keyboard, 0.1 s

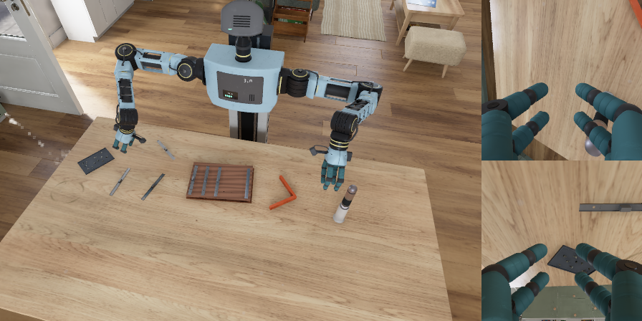R -538 1039 948, -38 92 13, -30 1 -95, 30, tips 19 -23 131, 19 23 131, -19 23 131, -19 -23 131. L 304 880 621, -10 89 -45, 6 46 89, 28, tips 19 22 131, 19 -22 131, -19 -22 131, -19 22 131. Base. Camera 1166, 0 77 64, 100 1 0

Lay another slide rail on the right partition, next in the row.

R> a4 f7 s19 x1
